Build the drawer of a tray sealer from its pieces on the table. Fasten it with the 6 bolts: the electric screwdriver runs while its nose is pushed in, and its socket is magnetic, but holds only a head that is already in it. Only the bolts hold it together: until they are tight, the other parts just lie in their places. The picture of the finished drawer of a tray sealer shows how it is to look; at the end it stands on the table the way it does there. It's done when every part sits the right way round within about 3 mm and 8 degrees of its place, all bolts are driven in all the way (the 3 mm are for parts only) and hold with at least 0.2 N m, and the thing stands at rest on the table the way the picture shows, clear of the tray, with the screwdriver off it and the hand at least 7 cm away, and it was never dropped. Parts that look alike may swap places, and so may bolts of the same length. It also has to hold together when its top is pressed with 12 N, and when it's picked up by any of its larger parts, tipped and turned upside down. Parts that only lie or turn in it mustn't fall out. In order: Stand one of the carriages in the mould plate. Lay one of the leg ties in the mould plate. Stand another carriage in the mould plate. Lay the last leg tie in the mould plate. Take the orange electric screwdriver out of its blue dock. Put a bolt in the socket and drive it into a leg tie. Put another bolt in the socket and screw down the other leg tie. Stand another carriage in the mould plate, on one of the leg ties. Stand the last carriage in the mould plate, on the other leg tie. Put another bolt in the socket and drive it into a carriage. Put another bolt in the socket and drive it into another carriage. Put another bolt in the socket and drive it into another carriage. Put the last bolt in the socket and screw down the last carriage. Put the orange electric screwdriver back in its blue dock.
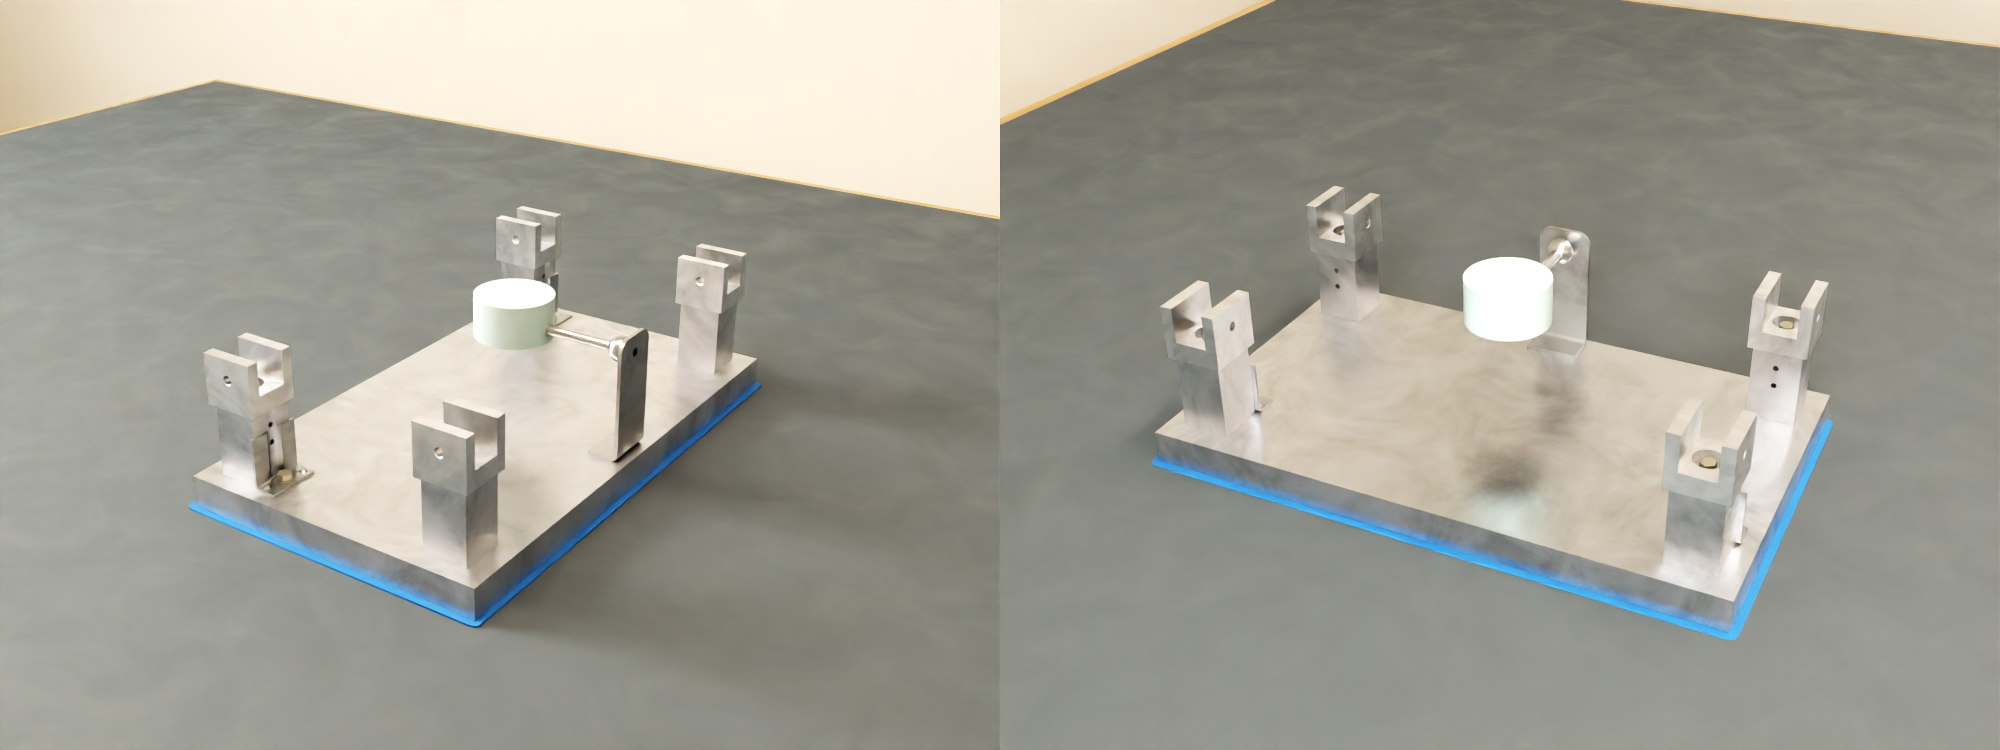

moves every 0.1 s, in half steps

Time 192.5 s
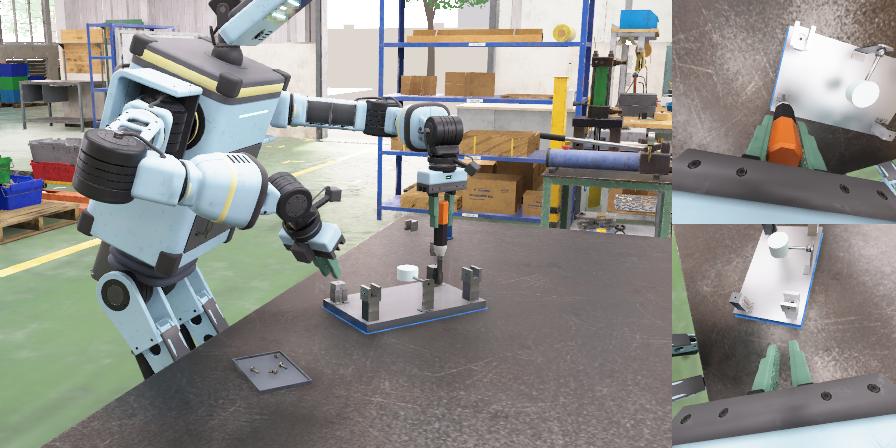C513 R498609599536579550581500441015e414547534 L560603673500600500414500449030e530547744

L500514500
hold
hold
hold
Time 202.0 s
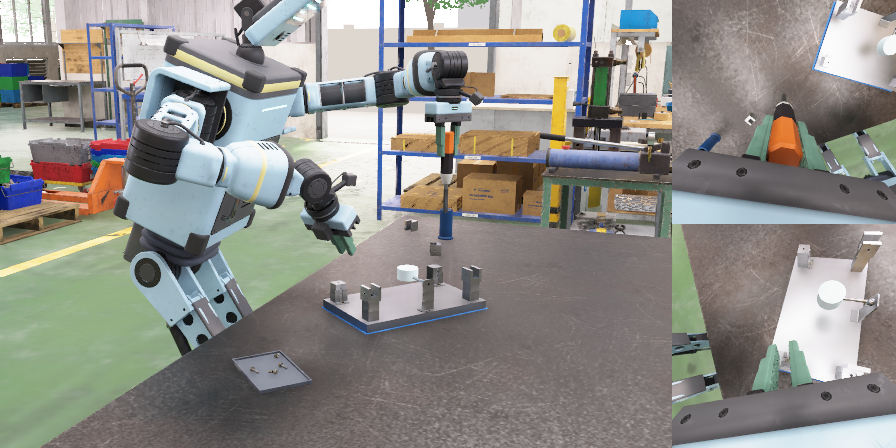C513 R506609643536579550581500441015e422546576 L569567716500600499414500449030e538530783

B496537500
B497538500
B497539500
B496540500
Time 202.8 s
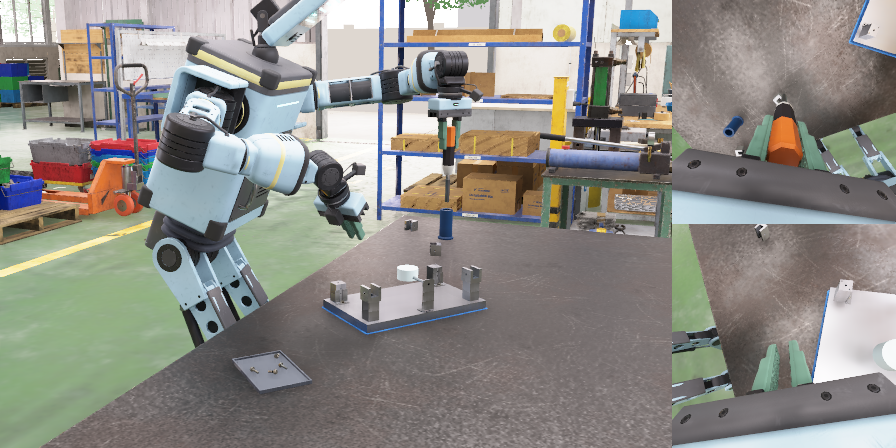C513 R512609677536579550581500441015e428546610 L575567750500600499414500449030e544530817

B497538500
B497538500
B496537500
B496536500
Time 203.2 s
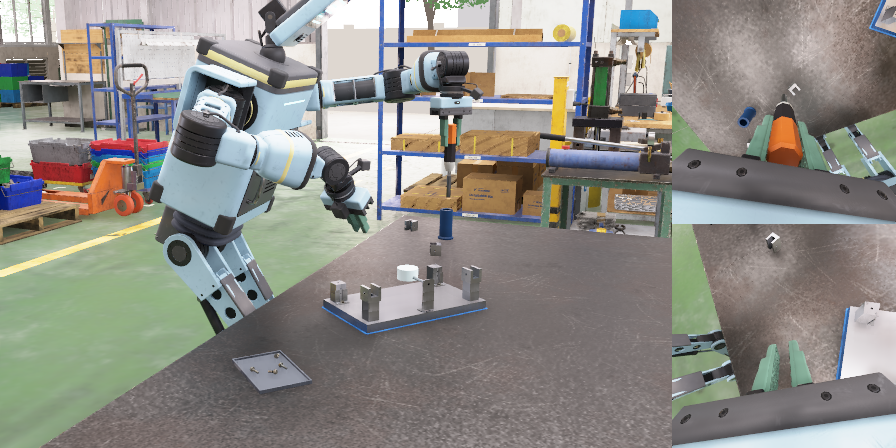C513 R516609694536579550581500441015e431546627 L578567767500600499414500449030e547530834

B497534500
B497533500
B497532500
B497530500
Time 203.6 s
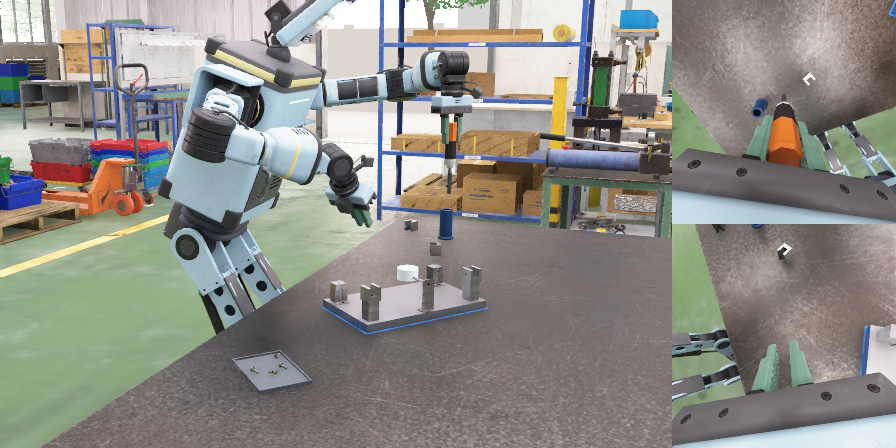C513 R518609708536579550581500441015e433546641 L581567781500600499414500449030e550530848

B498528500
B498526500
B498524500
B498522501
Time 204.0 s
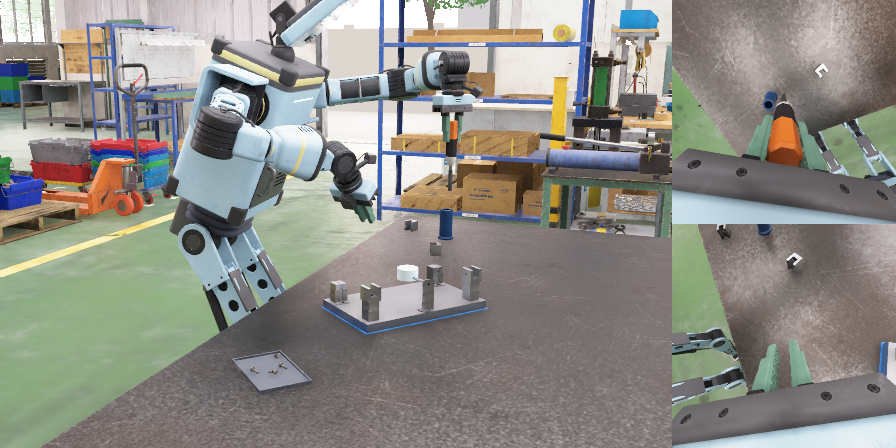C513 R520609719536579550581500441015e436546653 L583567792500600499414500449030e552530860

B498520500
B498518500
B498516500
B499513500
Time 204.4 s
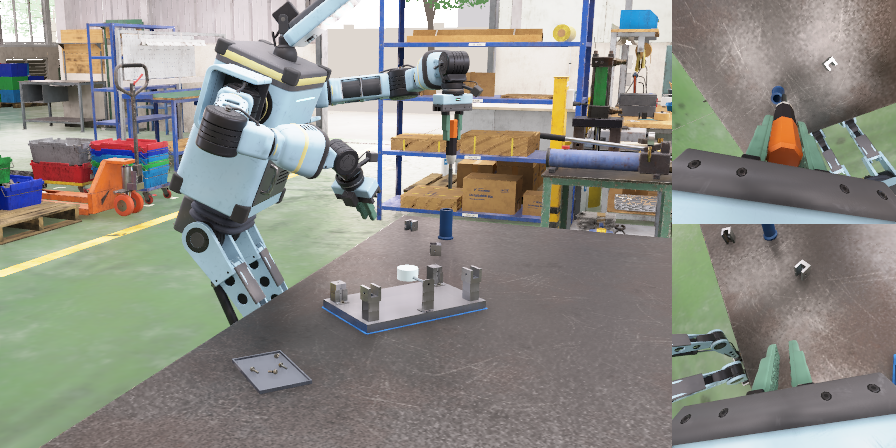C513 R522609727536579550581500441015e437546661 L584567800500600499414500449030e553530868

B499510500
B499508500
B500506500
hold
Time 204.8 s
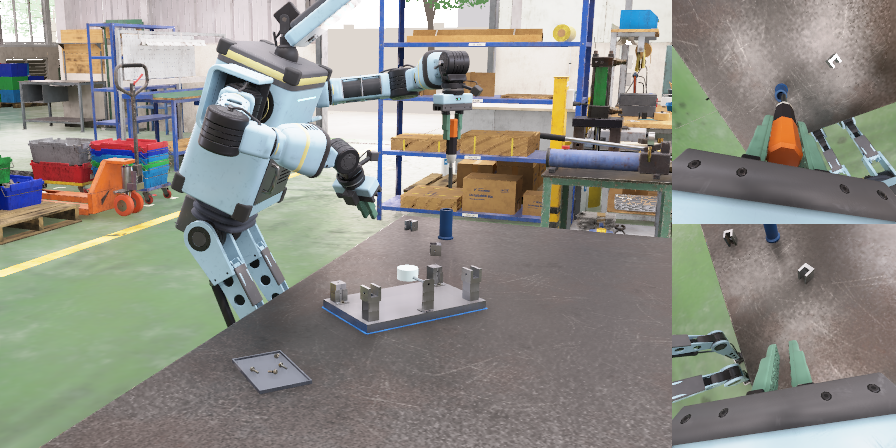C513 R522609730536579550581500441015e438546665 L585567803500600499414500449030e554530872

hold
hold
hold
hold
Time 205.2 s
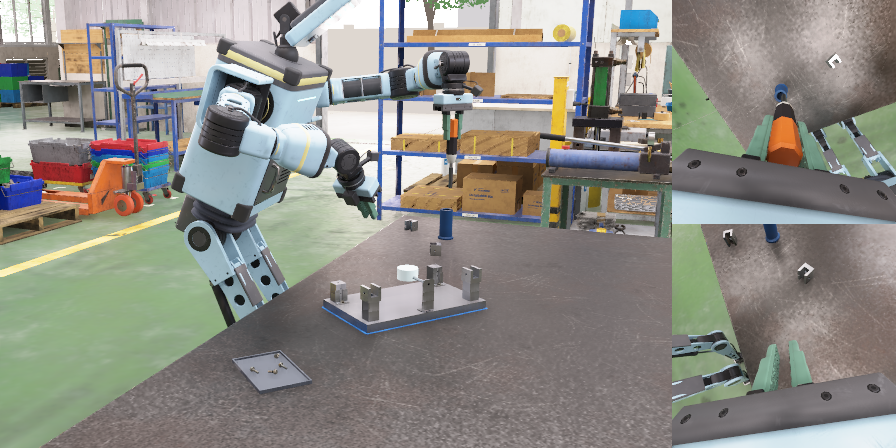C513 R522609730536579550581500441015e438546665 L585567803500600499414500449030e554530872

hold
hold
hold
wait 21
R502500503499498498532
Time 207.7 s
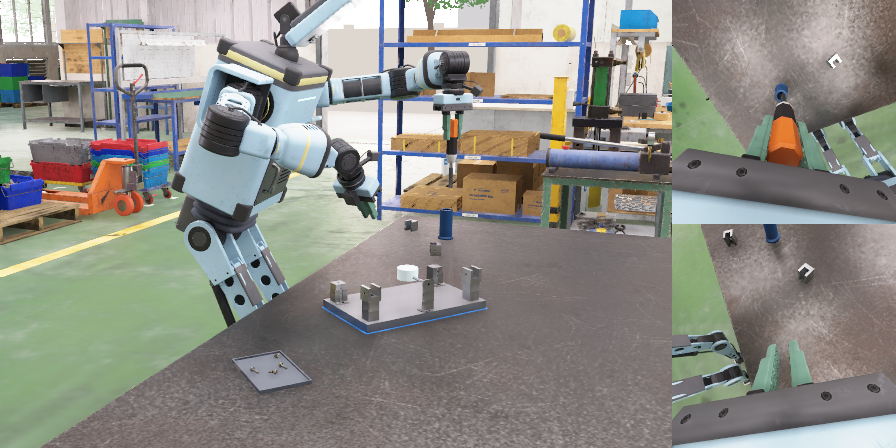C513 R522609730536579550581500441015e438546665 L585567803500600499414500449030e554530872

R512504516495488491500
R523510531490474483500
R532514546482462473500
R536514562477454465500
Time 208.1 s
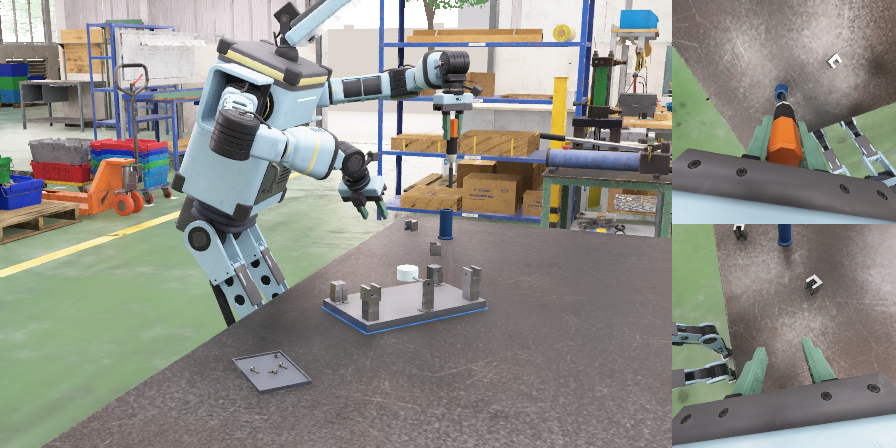C513 R527611736537578551589486458047e445549666 L585567803500600499414500449030e554530872

R537514571476450463500
R533512573473448462500
R531514574473448462500e573518522
R530514575475448461500
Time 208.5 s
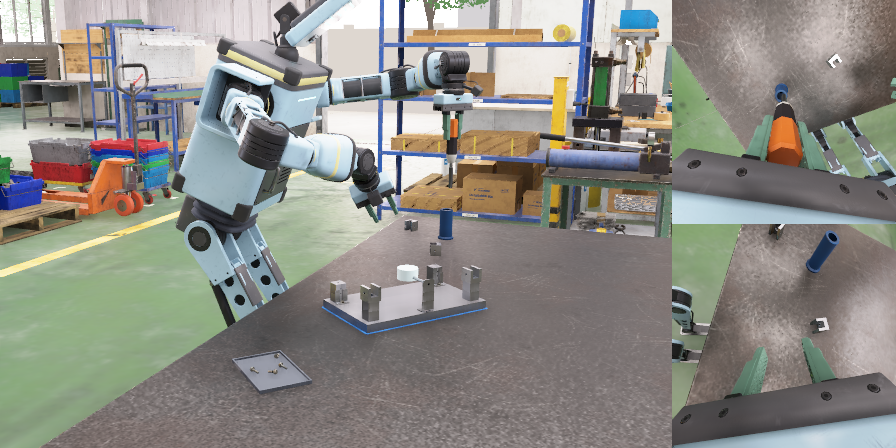C513 R535614752539577551589455500047e461555670 L585567803500600499414500449030e554530872

R528514576473448462500
R525516578473448462500
R523516579472448460500
R521516576472450460500e569512543
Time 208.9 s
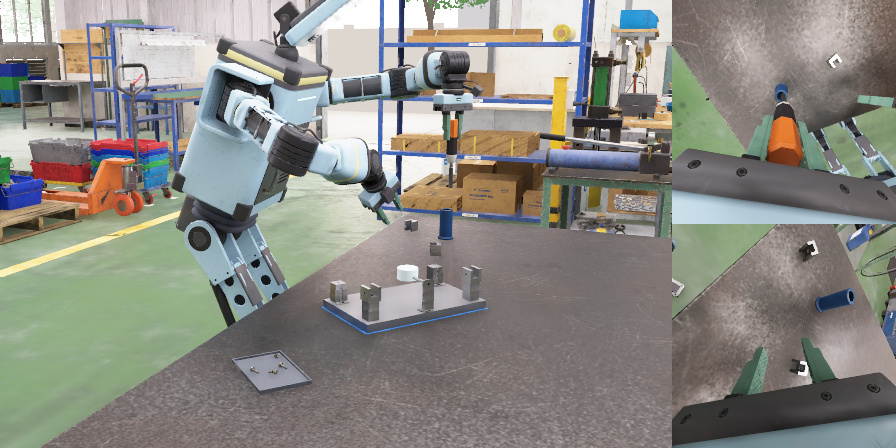C513 R540618770541576551563436543047e477560678 L585567803500600499414500449030e554530872

R519516577473450462500
R520514579472450463500
R517514578471450461500
R516514579471450461500
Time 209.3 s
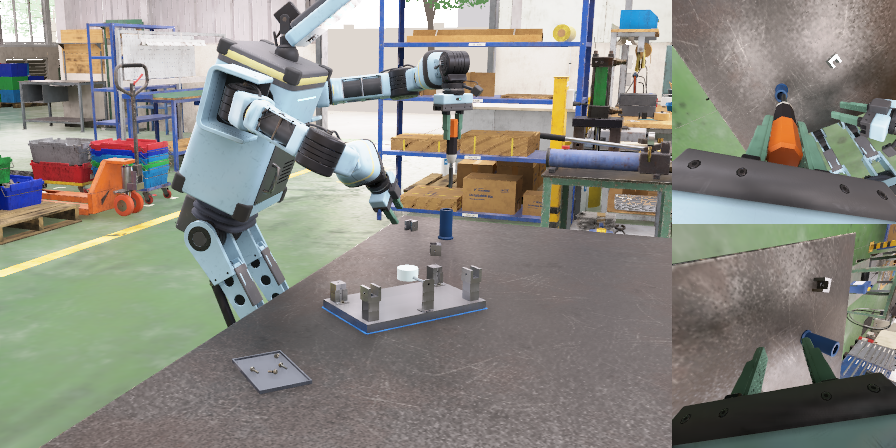C513 R545621787543574551521437575047e492562690 L585567803500600499414500449030e554530872

R515514577471450461500
R515514577471450461500e560490567
R513516578471452461500
R514514580470452460500
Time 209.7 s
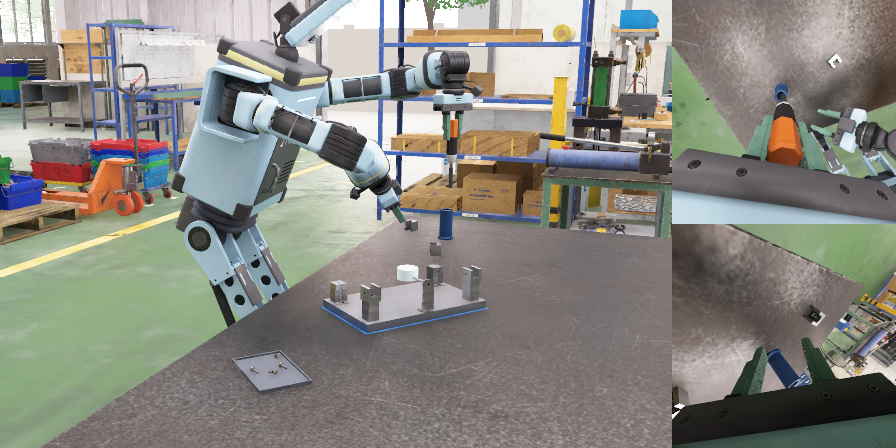C513 R548624804545573552473456586047e505561705 L585567803500600499414500449030e554530872

R515516582470452460500
R518518582469452462500
R520524579472458468500e541478594
R525528571477464472500
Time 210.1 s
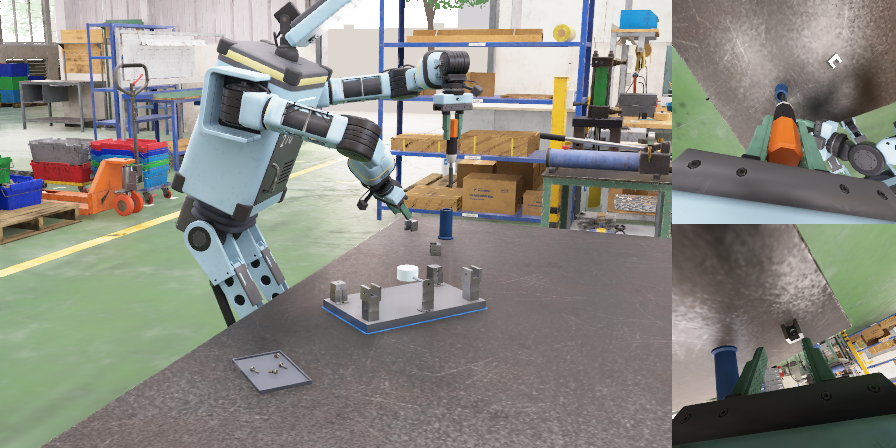C513 R552629822547571552435489575047e515557725 L585567803500600499414500449030e554530872

R524532553484478481500
R520528535493490492500
R509516516
R502504503
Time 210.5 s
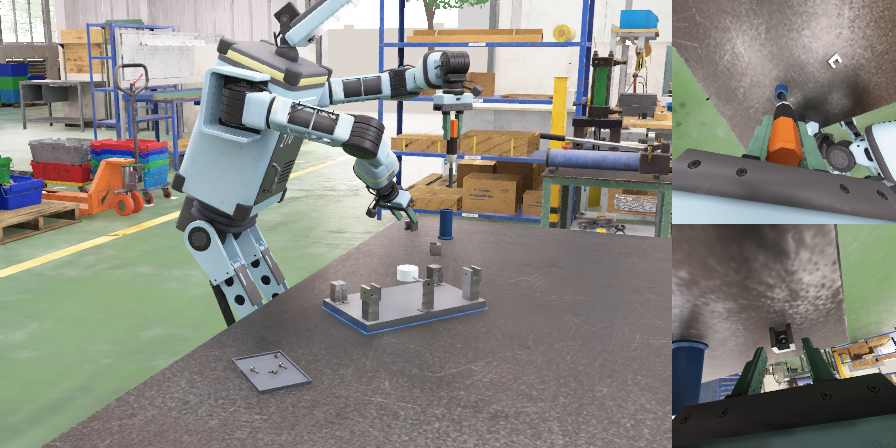C513 R556634831548571552426500568047e517558736 L585567803500600499414500449030e554530872

hold
hold
hold
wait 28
R505508504
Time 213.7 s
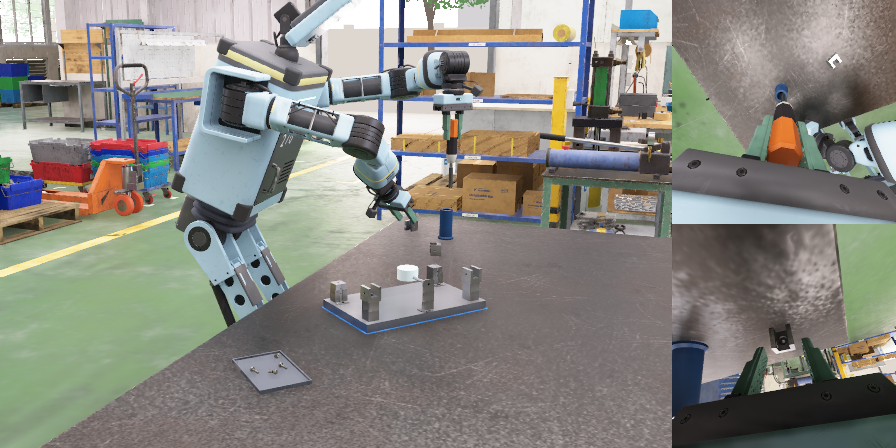C513 R556634831548571552427500568047e517558736 L585567803500600499414500449030e554530872

R510518510
R512522514
R513520515501500497500
R511516512
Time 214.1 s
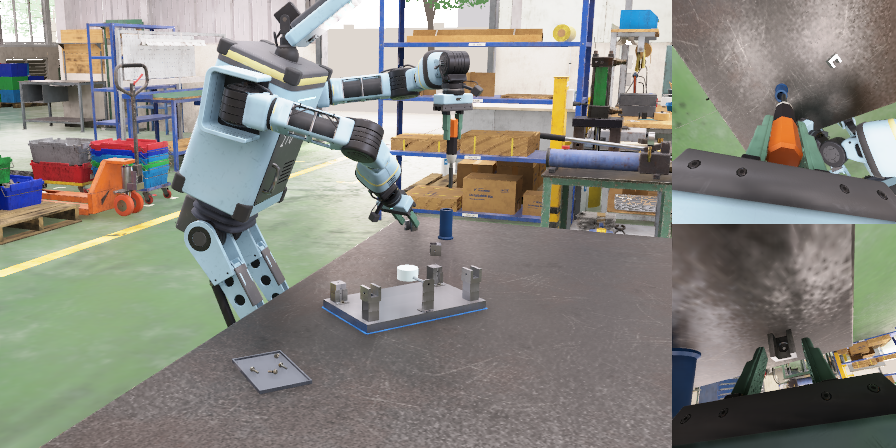C513 R559639834548571552426500568047e517562740 L585567803500600499414500449030e554530872

R507512508
R505506504
hold
hold
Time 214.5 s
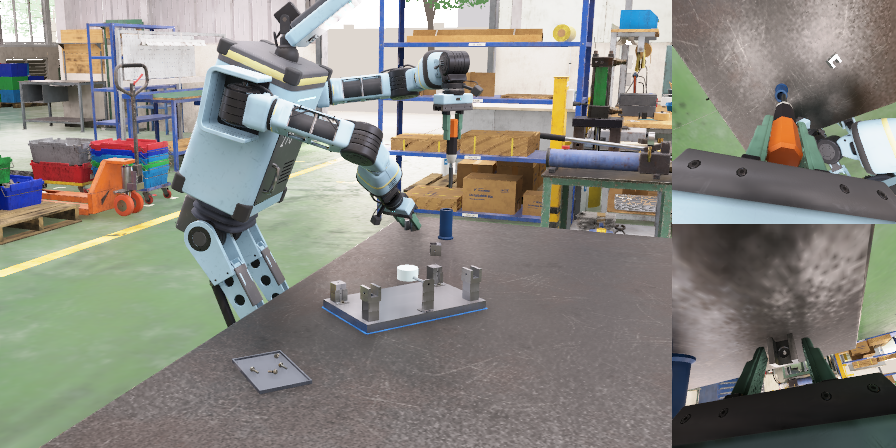C513 R560640835548570552426500568047e516563742 L585567803500600499414500449030e554530872

R500500500500500500460
R500500500500500500460
R500500500500500500462
hold
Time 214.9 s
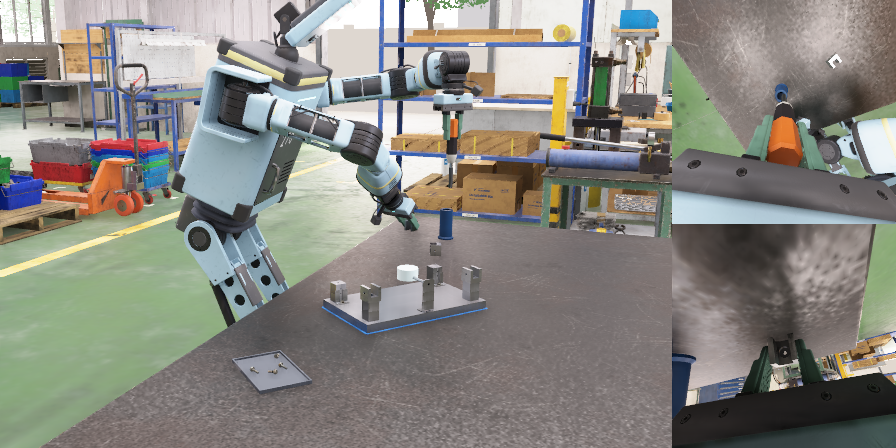C513 R560640835548570552427500568031e516563742 L585567803500600499414500449030e554530872

hold
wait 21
R498484501
R498462501
R500438500
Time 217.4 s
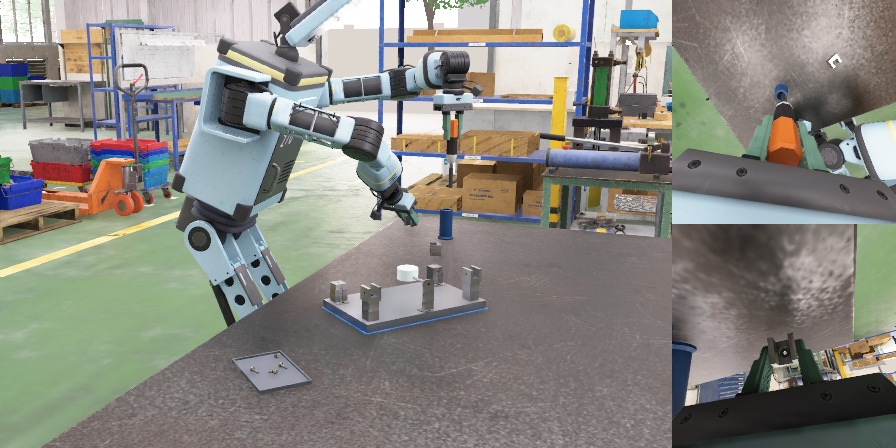C513 R560635835548570552427500568031e517560741 L585567803500600499414500449030e554530872

R499424498
R499414498
R499410498
R499424498
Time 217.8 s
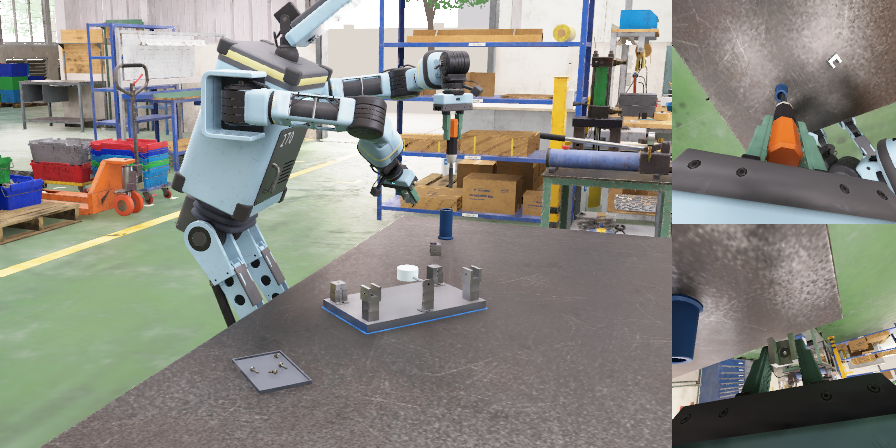C513 R560616834548570552427500568031e520546738 L585567803500600499414500449030e554530872

R500446500
R501472502
hold
hold
hold
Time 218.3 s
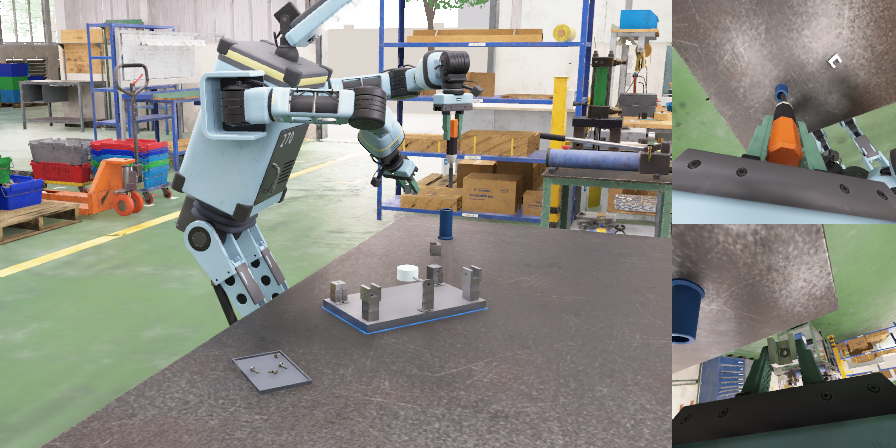C513 R560611835548570552426500568031e520540737 L585567803500600499414500449030e554530872

hold
B501499500
B504495500
B509489500
B514482500
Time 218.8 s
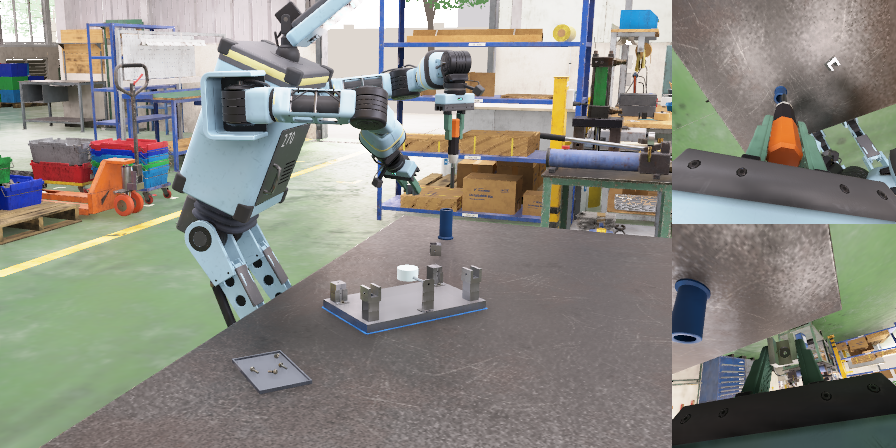C513 R561611831548571552427501568031e521540735 L586567800501600499414500449030e555530869

B518476500
B522471500
B525468500
B525467500
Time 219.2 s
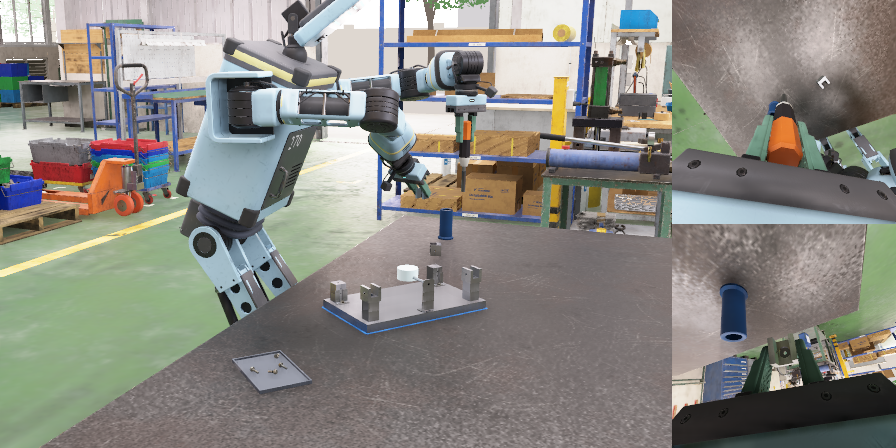C513 R568611816548570552427500568031e527540721 L592567784500600499414500449030e561530855

B525468500
B523470500
R498498501 B520474500
B516479500
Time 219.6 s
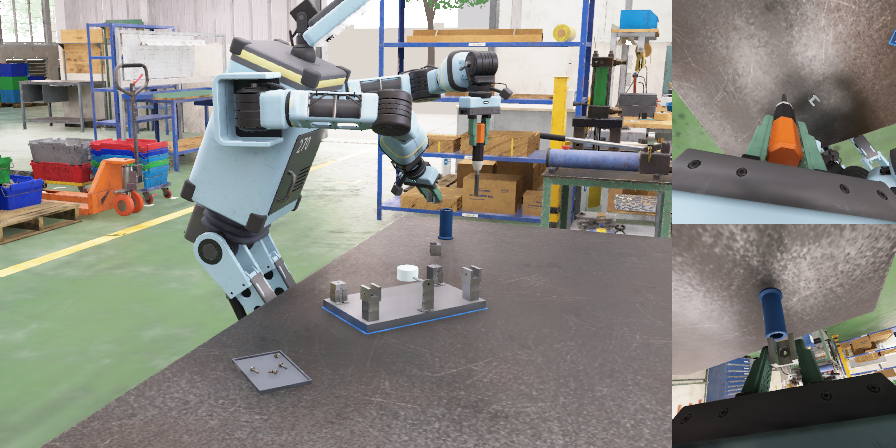C513 R574611800548570552426500568031e533540705 L599567768500600499414500449030e567530839

B512485500
B507491500
hold
hold
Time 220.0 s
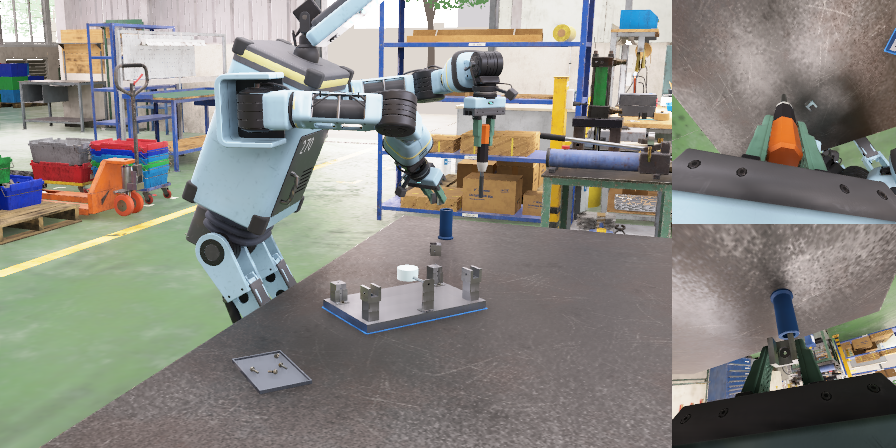C513 R575611796548570552426500568031e535540699 L600567765500600499414500449030e569530834

hold
hold
hold
hold
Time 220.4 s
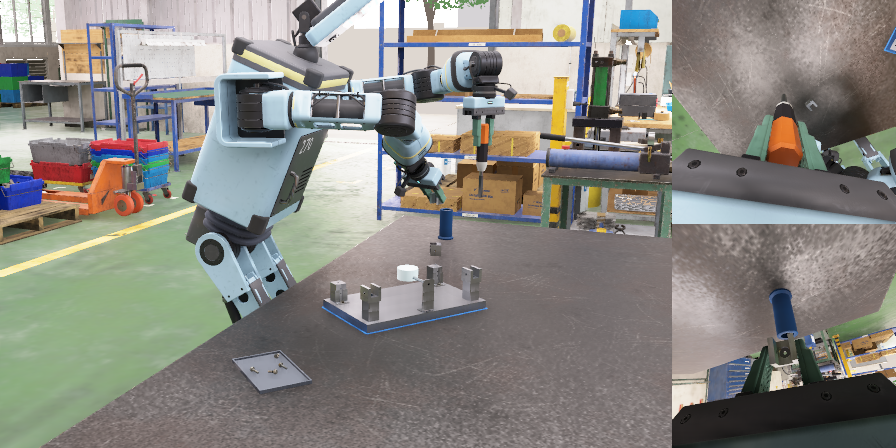C513 R575611797548570552427500568031e535540700 L600567765500600499414500449030e569530834

hold
hold
hold
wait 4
R503500489499504503500
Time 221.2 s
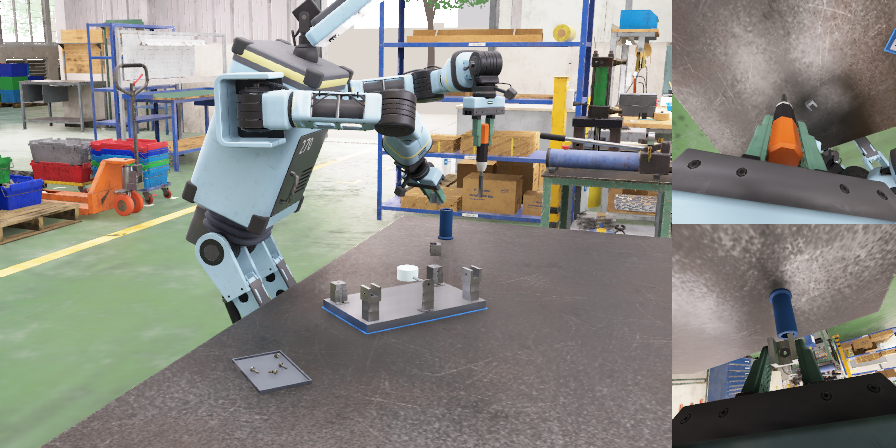C513 R575611797548571552427500568031e535540700 L600567765500600499414500449030e569530834

R509502464499514510500
R517504437498528517500
R523506413497540523500
R525506400496546525500
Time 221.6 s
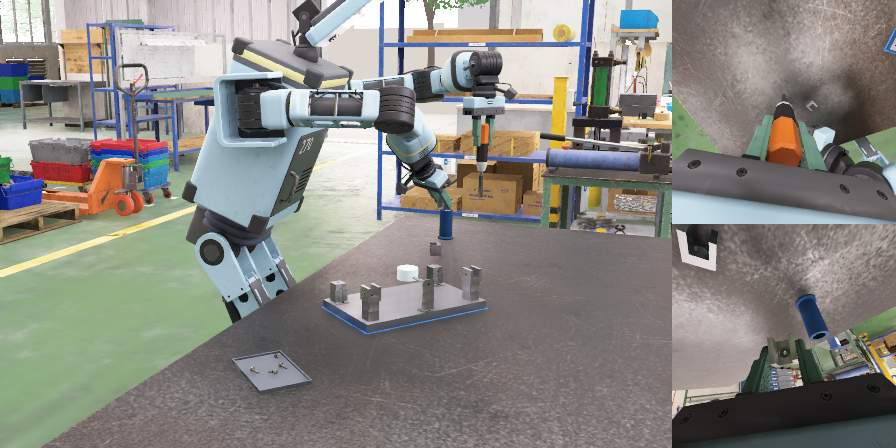C513 R579612781549578539446492584031e534537694 L600567765500600499414500449030e569530834

R523508392495550528500
R518508388495550528500
R513506386498550529500
R506504388499550531500e483482454
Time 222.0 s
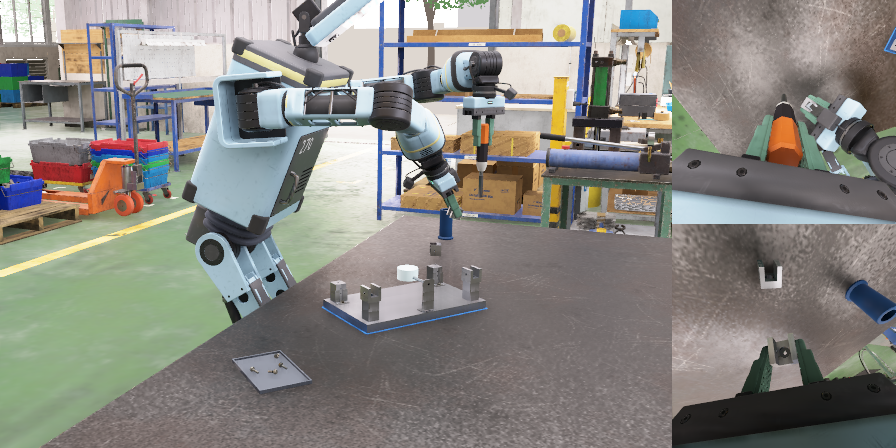C513 R583614756541589520484486598031e531535683 L600567765500600499414500449030e569530834

R499504390498548533500
R491504389500546537500
R485506391503544537500
R477506393506544538500
